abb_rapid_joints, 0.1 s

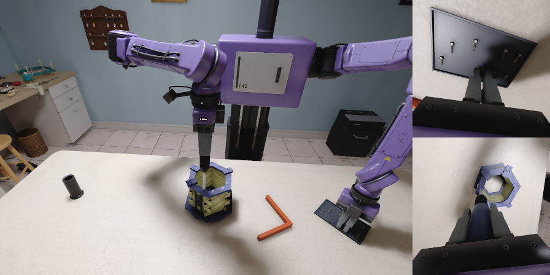R joints 108 46 81 108 68 109 111, 470 -157 310, -1 1 -100, -100 -7 1, 35. L joints 117 29 5 106 -65 -13 10, 443 307 17, 11 -8 -99, 60 80 0, 9. Torso joints 791. Base. Camera 889 -95 620, -82 -12 -56, -15 99 1
T_ROB_R: MoveAbsJ [108.1,46.3,80.9,107.8,68.3,109.4,111.2], vmax, fine, tool0;
T_ROB_R: g_MoveTo 34.5;
T_ROB_L: MoveAbsJ [116.9,28.6,5.2,106.4,-65.2,-12.9,10.0], vmax, fine, tool0;
T_ROB_L: g_MoveTo 8.9;
Set_torso [791.2];
Set_base [0.0,0.0,0.0];

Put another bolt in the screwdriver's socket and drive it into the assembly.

T_ROB_R: MoveAbsJ [107.9,46.3,80.9,107.7,68.3,109.2,111.2], vmax, fine, tool0;
T_ROB_R: g_MoveTo 24.6;
T_ROB_L: MoveAbsJ [116.6,28.7,5.4,106.2,-65.2,-12.9,10.0], vmax, fine, tool0;
T_ROB_L: g_MoveTo 5.9;
